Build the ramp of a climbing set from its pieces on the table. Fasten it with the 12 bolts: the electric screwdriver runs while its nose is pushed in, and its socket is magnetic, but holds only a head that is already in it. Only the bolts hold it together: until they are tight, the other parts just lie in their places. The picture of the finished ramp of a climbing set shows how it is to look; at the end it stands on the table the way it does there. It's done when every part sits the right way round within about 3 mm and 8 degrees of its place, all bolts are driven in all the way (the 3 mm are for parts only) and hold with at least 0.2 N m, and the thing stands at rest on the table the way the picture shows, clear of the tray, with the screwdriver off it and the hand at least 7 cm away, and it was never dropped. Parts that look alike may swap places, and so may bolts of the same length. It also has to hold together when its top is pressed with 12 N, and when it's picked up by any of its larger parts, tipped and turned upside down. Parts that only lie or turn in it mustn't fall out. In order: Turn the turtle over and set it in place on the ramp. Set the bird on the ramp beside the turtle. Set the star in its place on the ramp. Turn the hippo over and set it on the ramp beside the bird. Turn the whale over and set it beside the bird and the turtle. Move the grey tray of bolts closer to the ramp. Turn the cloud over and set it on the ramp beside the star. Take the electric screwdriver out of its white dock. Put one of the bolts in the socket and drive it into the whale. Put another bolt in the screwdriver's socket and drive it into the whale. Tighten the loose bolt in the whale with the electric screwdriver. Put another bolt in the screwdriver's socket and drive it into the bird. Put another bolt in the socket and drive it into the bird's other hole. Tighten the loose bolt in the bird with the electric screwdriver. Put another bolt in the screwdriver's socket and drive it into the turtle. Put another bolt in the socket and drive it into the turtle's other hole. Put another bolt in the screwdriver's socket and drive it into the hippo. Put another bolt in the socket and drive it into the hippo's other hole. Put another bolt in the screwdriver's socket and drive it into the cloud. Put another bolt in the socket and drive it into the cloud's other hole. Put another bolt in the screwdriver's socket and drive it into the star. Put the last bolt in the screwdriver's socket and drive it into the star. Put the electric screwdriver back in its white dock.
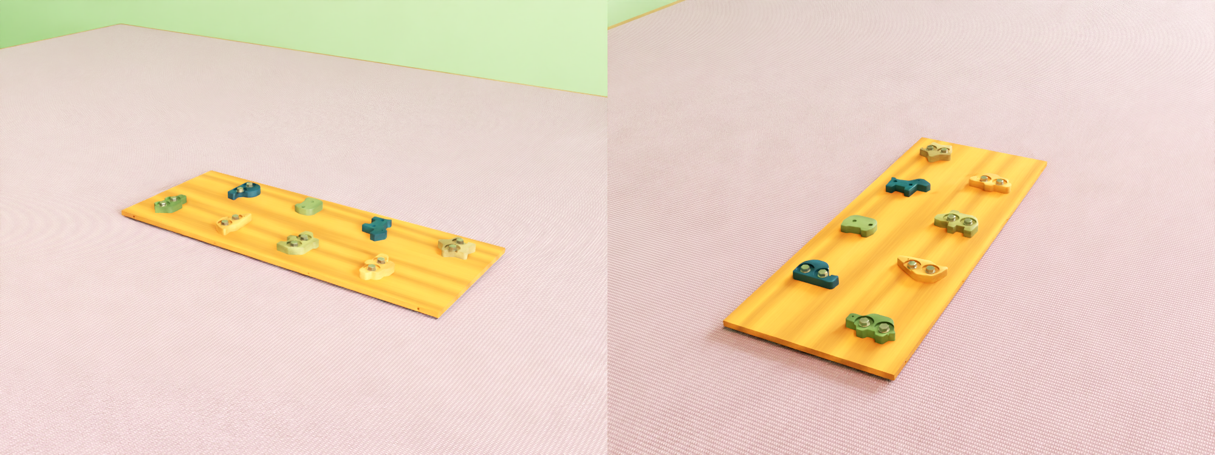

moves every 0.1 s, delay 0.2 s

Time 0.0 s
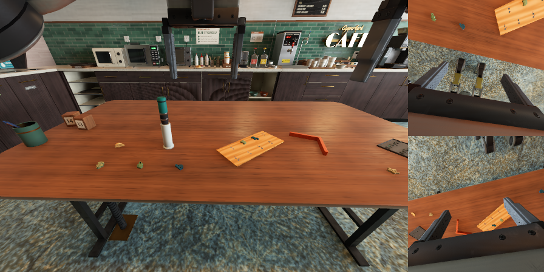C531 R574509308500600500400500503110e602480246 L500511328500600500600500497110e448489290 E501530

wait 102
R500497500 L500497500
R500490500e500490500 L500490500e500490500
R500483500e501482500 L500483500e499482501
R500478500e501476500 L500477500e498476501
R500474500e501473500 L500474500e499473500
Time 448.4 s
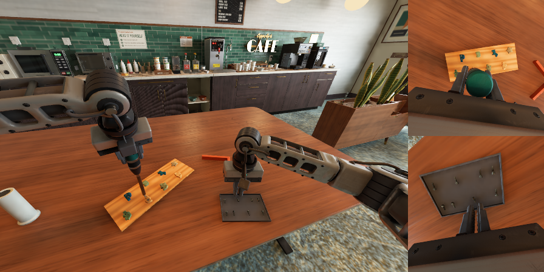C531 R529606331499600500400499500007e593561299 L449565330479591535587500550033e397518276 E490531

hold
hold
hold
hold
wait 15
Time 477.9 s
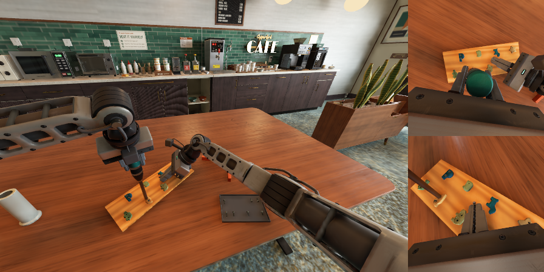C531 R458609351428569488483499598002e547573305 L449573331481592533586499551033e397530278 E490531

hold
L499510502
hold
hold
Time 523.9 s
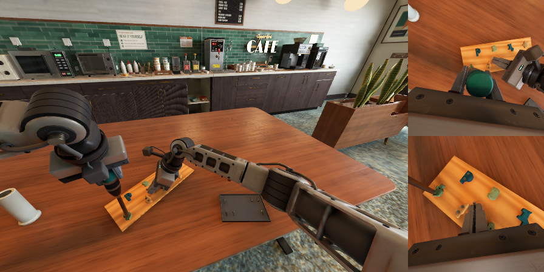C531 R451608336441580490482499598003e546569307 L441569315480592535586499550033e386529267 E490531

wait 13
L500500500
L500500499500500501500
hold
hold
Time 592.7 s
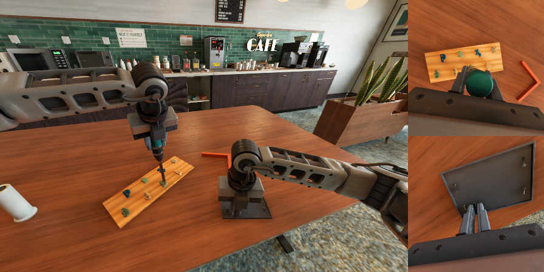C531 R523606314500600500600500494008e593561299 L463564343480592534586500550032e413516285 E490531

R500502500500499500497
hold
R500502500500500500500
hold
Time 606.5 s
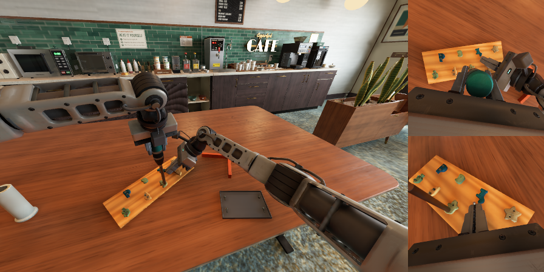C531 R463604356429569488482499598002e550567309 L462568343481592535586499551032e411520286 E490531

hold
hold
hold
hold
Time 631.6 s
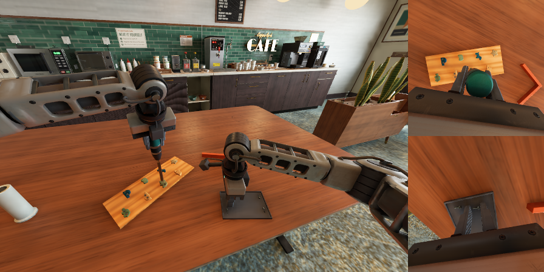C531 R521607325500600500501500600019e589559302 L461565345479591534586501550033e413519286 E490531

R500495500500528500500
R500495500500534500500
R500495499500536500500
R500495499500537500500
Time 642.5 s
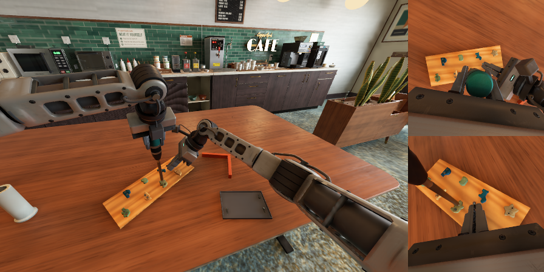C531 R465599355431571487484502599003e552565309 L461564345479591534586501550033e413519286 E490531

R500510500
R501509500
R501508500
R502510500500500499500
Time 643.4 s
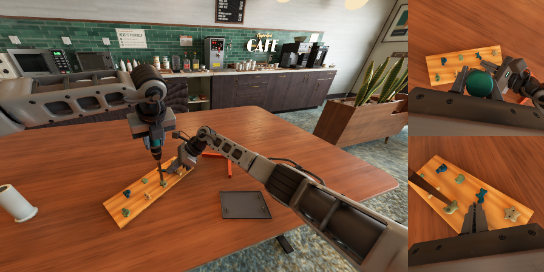C531 R464604356429569488482499598003e550567308 L461564345479591535586501550033e413519286 E490531

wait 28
L500500500500500501500
hold
L501500501
hold
L500501501
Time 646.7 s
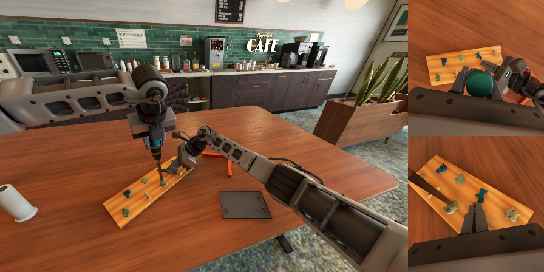C531 R464604356429569488482499598003e550567308 L461564345478591535586502550033e413519286 E490531

L500502500
L500503500
L499503501
hold
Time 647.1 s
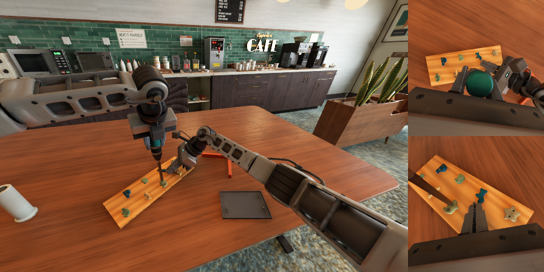C531 R464604356429569488482499598003e550567308 L461565345478591535586502550033e413519286 E490531

L500500501
hold
hold
hold
hold
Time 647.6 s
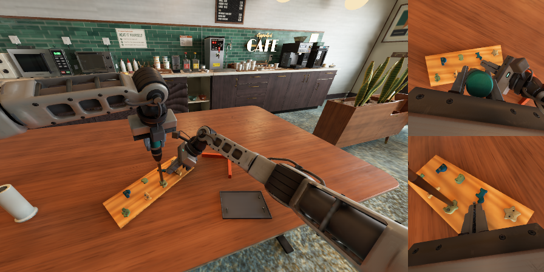C531 R464604356429569488482499598003e550567308 L461566345478591535586502550033e413519286 E490531

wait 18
L500501501
L500503501
L500504500
L500505500
L500506501
L500507501
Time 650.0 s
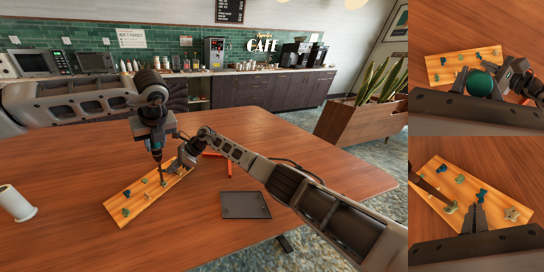C531 R464604356429569488482499598003e550567308 L461566345478591535586502550033e413520286 E490531

L500507501
hold
L499507501
hold
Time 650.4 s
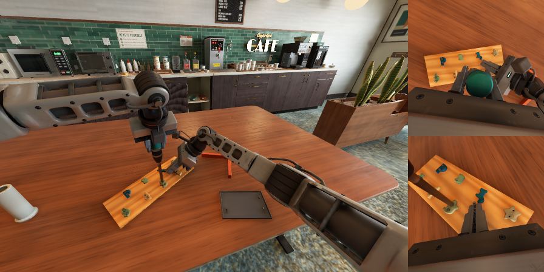C531 R464604356429569488482499598003e549567308 L461567345478591535586502550033e413520287 E490531

hold
L500507501
hold
L500507501
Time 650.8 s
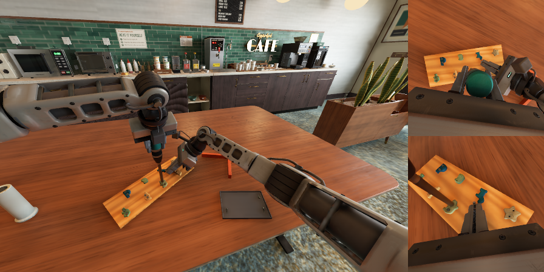C531 R464604356429569488482499598003e549567308 L461567345478591535586502550033e413520287 E490531

L499507501
L499508501
hold
L500508501
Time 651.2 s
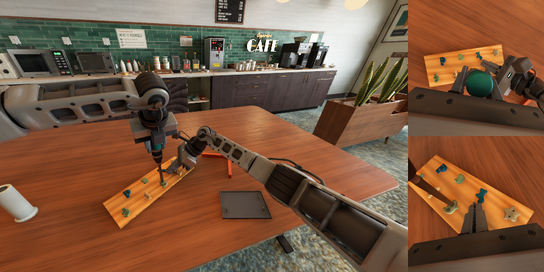C531 R464604356429569488482499598003e549567308 L461568345478591535586502550033e413520287 E490531

hold
L500509501
hold
hold
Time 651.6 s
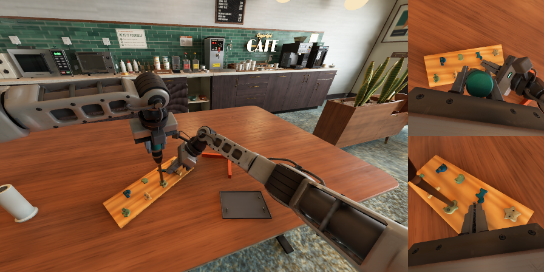C531 R464604356429569488483499598003e549567308 L461568345478591535586502550033e413521287 E490531

hold
hold
hold
hold
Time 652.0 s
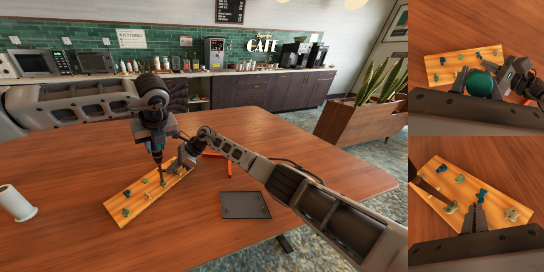C531 R464604356429569488483499598003e549567308 L461568345478591535586502550033e413521287 E490531

hold
L499508501
hold
hold
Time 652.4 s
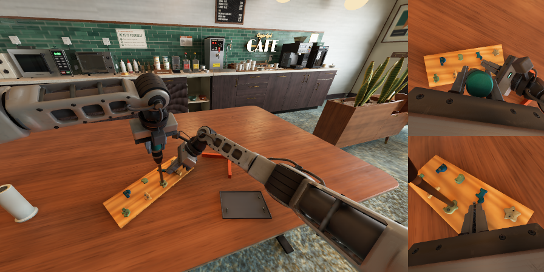C531 R464604356429569488483499598003e549567308 L461568345478591535586502550033e413521287 E490531

hold
hold
hold
hold
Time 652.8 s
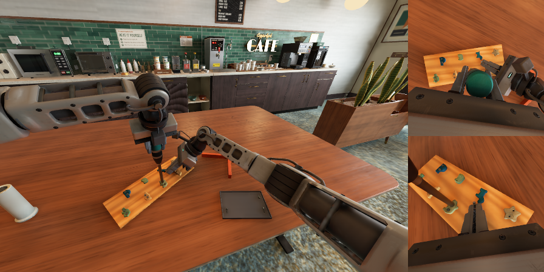C531 R464604356429569488483499598003e549567308 L461568345478591535586502550033e413521287 E490531

hold
hold
hold
hold
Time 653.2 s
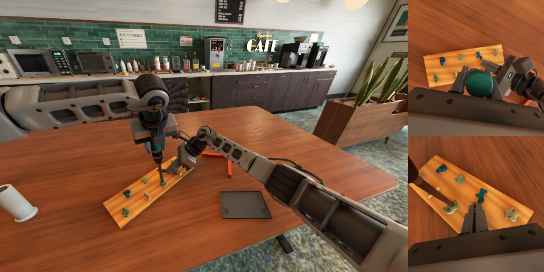C531 R464604356429569488483499598003e549567308 L461568345478591535586502550033e413521287 E490531

hold
hold
hold
hold
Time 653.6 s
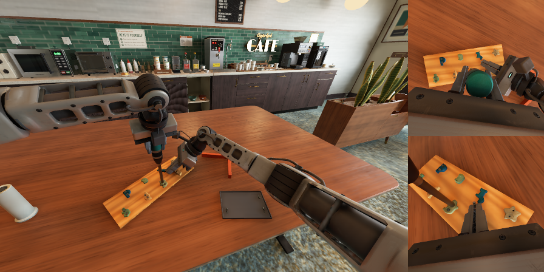C531 R464604356429569488483499598003e549567308 L461568345478591535586502550033e413521287 E490531

hold
hold
hold
Le499509502
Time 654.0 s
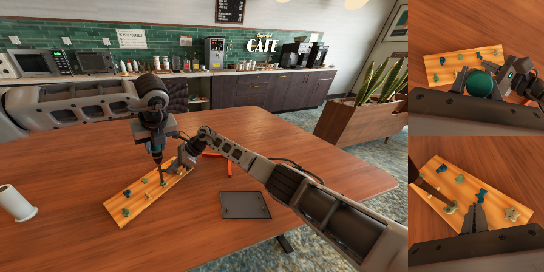C531 R464604356429569488483499598003e549567308 L461568345478591535586502551033e413521287 E490531

hold
hold
hold
hold
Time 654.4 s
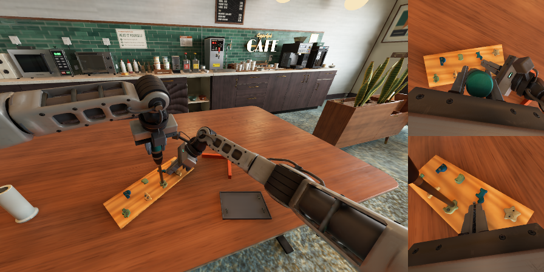C531 R464605356429569488483499598003e549568308 L461569345478591535586502550033e413523287 E490531

hold
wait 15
L500505501
L499502501
L499499501
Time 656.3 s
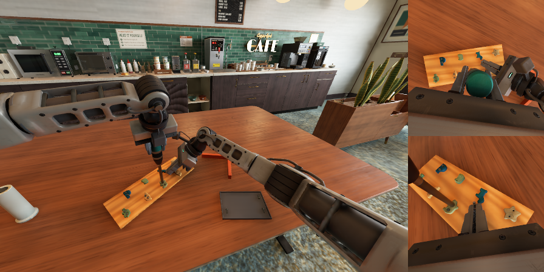C531 R464604356429569488483499598003e549568308 L461569345478591535586502550033e412523287 E490531

L499496501
L500494501
R502509500 L500490500
R502506500 L500487500
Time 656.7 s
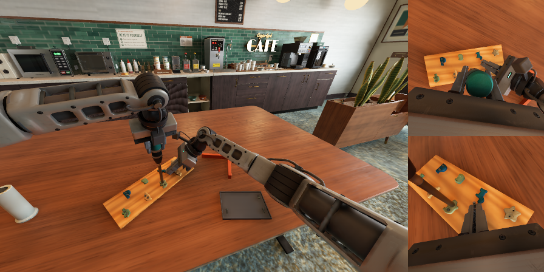C531 R464604356429569488482499598003e549568308 L461568345478591535586501550033e412523287 E490531

R502500500 L500483501
R502492499499499499500 L502475497
R501484499499498503500 L505466489
R501478495496494510500 L507461482501500499500
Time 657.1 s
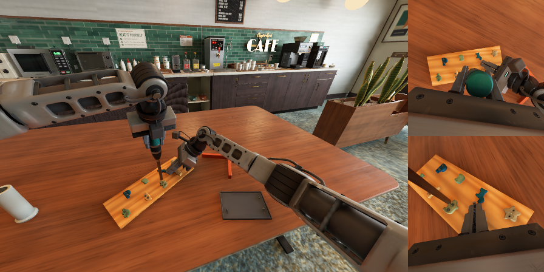C531 R464604356430570488483500598003e550567308 L461562345478591534586502550033e413520286 E490531

R503473488492489519500 L508463480e501475491
R507471478489486526500 L506469483e503474489
R514473469488484531500 L505478488e503480491
R515477466489486530500 L503488493
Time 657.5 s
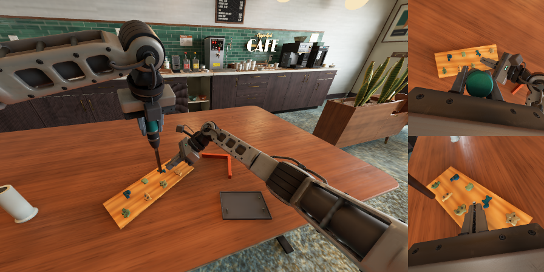C531 R465595353421557476473503596003e551567308 L463547339479591535586500550033e414511284 E490531

R509483468491489524500 L501495498e501493497
R500490474494492517500
R492496483
R491499491
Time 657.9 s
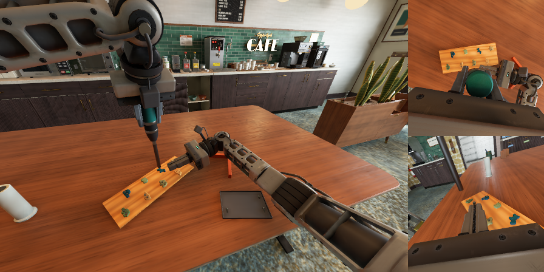C531 R470584340413516453453502588003e554577303 L465539335479591535586501550033e415504281 E490531

R495501496
R499501499
hold
hold
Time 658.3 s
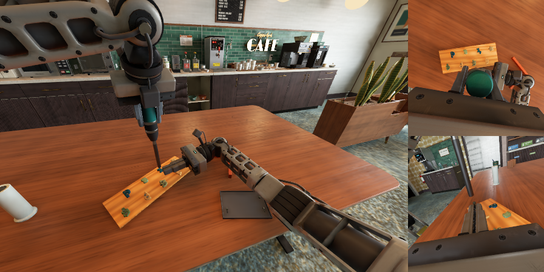C531 R467583335414509450450500587003e553579301 L465539335479591535586500550033e415504281 E490531

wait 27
R498499498
R496497495
R496496495
R497495497
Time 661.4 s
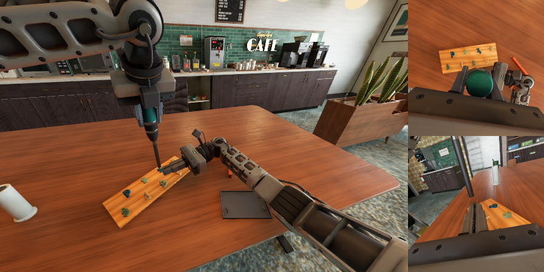C531 R466582334414509450450500587003e553580301 L465540335479591535586500550033e415504281 E490531

R498494498
R499493499
R500493500
R500493500
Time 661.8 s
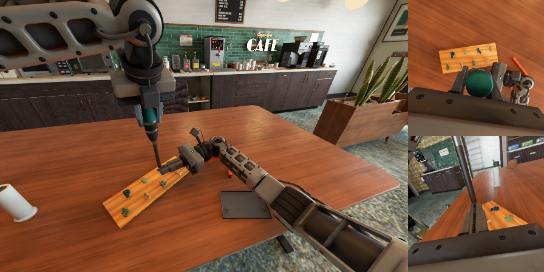C531 R465580333414509450450500587003e553580300 L465540335479591535586500550033e415504281 E490531

R500493500
R500493500
hold
hold
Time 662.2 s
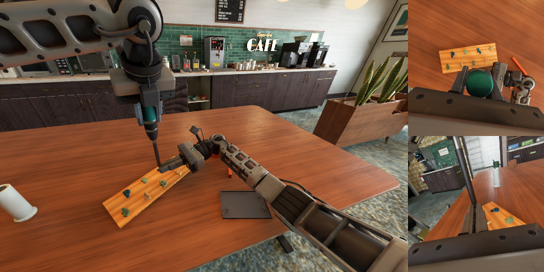C531 R465579333414510450450501587003e554579301 L465539335479591535586500550033e415503281 E490531

hold
hold
hold
hold
hold
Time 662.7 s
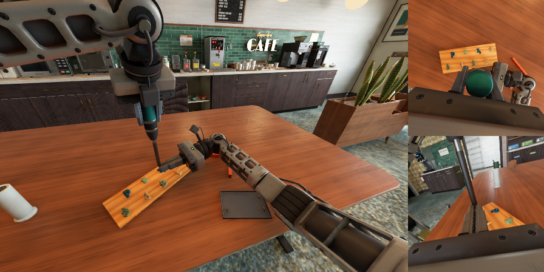C531 R465578333414510450450500587002e554579301 L465539335479591535586500550033e415503281 E490531

hold
hold
hold
hold
hold
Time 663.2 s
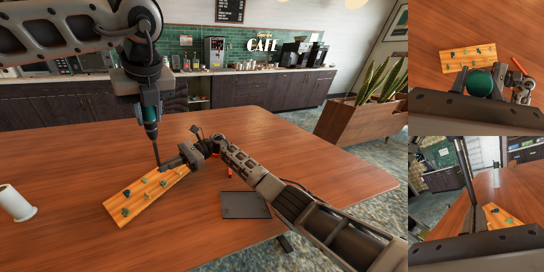C531 R465578333414509450450500587002e554579301 L465539335479591535586500550033e415503281 E490531

hold
hold
hold
hold
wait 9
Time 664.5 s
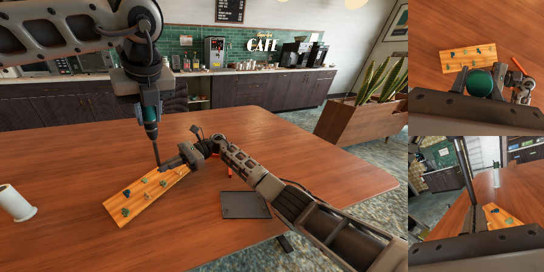C531 R465578333414509450450500587002e554579301 L465539335479591535586500550033e415503281 E490531

hold
hold
hold
hold
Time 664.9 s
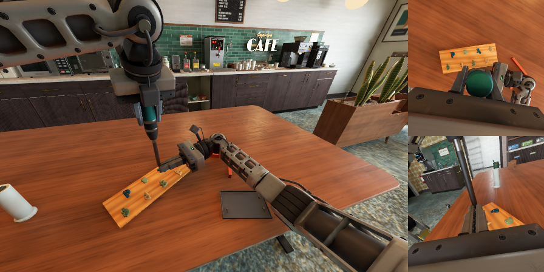C531 R465578333414509450450500587003e554579301 L465539335479591535586500551033e415503281 E490531

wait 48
R500498500500500501506
R500500500
R500501500
R500502500
R501503499
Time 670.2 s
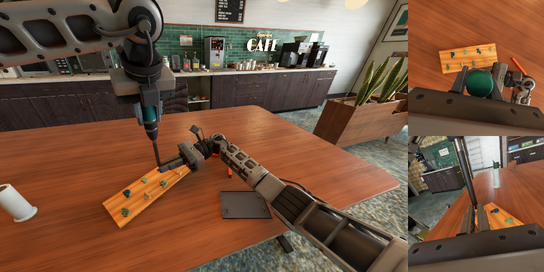C531 R465578333414509450450500587007e554579301 L465539335479591536586500550033e415503281 E490531

R502504500
R503505502
R507505504
R511506506499500499500
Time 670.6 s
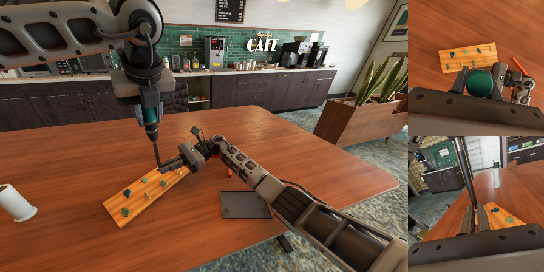C531 R466579333414509450450500587007e554580301 L465540335479591535586500550033e415504281 E490531

R514504509493501491500
R515502509486503482500 L501499500
R519501506480505475500 L503503504
R524501502477507471510 L505508511
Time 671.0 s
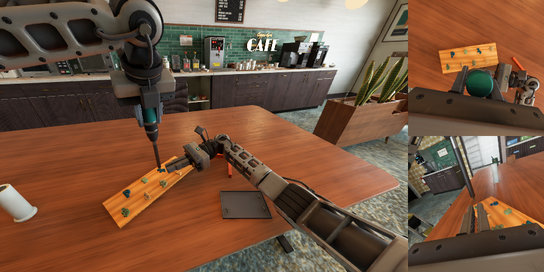C531 R471581336414513451452511587007e555578302 L465540335479591535586501550033e415504281 E490531

R525503498477510469500 L509517521
R524506494477512469500 L513525530
R524507493477514470500 L515529534
R526507492477516471500 L515529532
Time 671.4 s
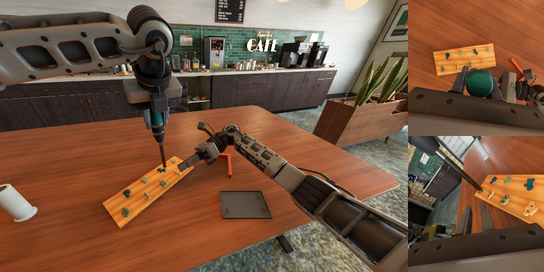C531 R481582336418534454478556580017e566573304 L468545342479591535586501551033e418506284 E490531

R526507491478518471500 L512524525
R525506492479519471500 L509519518
R525506492480521472500 L505515510
R526507492482523472500 L502513504
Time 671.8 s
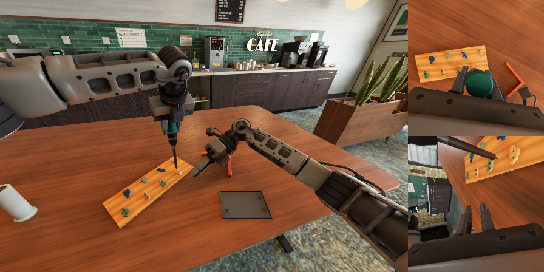C531 R492585333427554459528579555017e579568303 L473557355479591535586501551033e428513290 E490531

R527507491483525473500 L500507501
R527506490484526474500 L500502499
R527507491485527475500 L500499499
R526507492487529476500
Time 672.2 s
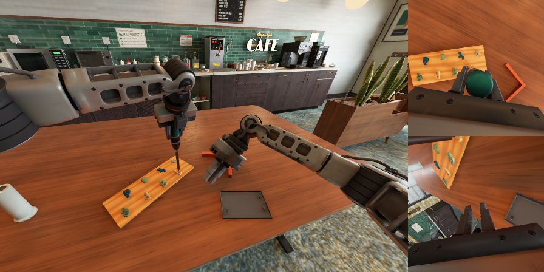C531 R504588329439572466572568515017e589562301 L474562357479591535586500550033e431516291 E490531

R526506492488531476500
R527505493489532477500
R527505493491533478500e515484493
R527506492493533479500
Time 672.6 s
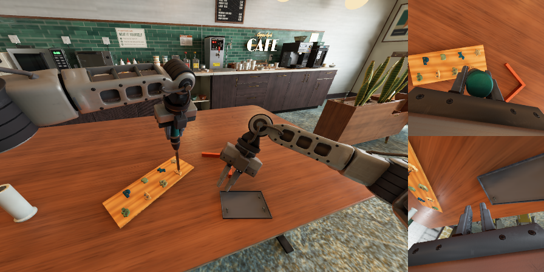C531 R515591325455586475587536466017e597555298 L474562357479591535586501550033e430516291 E490531

R527505492495534480500
R527504492496536481500
R528504492498537483500
R527505492500536484500
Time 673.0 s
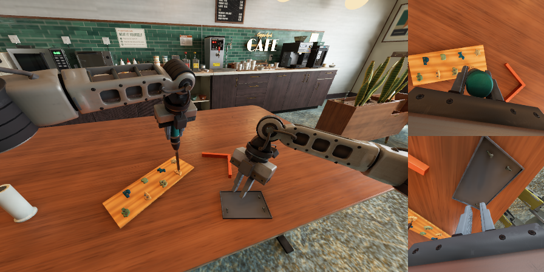C531 R528594322473595485564506423017e604550294 L474563357479591535586501550033e430516291 E490531

R525505493502536484500
R523505494503536485500
R519508495503528490500
R514511496502517494500
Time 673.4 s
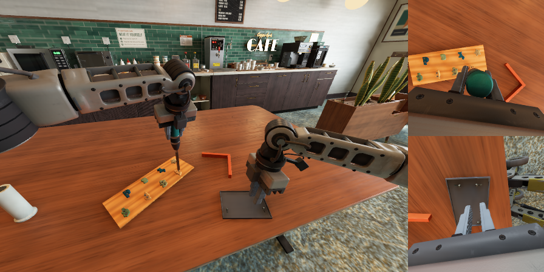C531 R539596319492600496513497401017e608547290 L474563357479591535586501550033e430516291 E490531

R508514497501508497500
R503514498
R500509499
hold
